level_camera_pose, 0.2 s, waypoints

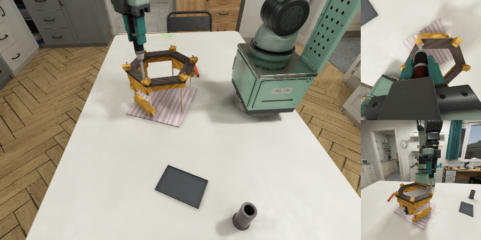R -133 231 572, 0 100 -1, -78 1 63, 30. Camera 584, -1 72 70, 100 1 0
R467558393500600499422501563030

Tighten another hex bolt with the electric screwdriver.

R467557393500600499422501563000
